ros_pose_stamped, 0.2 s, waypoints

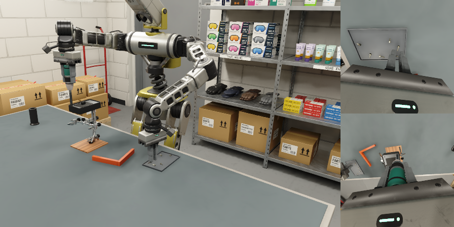R 555 -110 317, 1 0 -100, 0 -100 0, 34. L 514 278 36, -1 0 -100, 96 -29 0, 10. Base. Camera 1419 835 595, -83 -44 -33, -48 88 2
right_pose: {position: {x: 0.5546, y: -0.1101, z: 0.3172}, orientation: {x: 1.000, y: 0.001, z: 0.003, w: 0.001}}
right_gripper: {position: 0.0340}
left_pose: {position: {x: 0.5140, y: 0.2784, z: 0.0359}, orientation: {x: 0.803, y: 0.595, z: -0.004, w: 0.000}}
left_gripper: {position: 0.0103}
base: {forward: 0.0000, left: 0.0000, turn_left: 0.000}

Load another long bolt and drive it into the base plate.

right_pose: {position: {x: 0.5555, y: -0.1104, z: 0.3121}, orientation: {x: 1.000, y: 0.000, z: 0.004, w: 0.002}}
right_gripper: {position: 0.0000}
left_pose: {position: {x: 0.5143, y: 0.2784, z: 0.0355}, orientation: {x: 0.803, y: 0.595, z: -0.004, w: 0.000}}
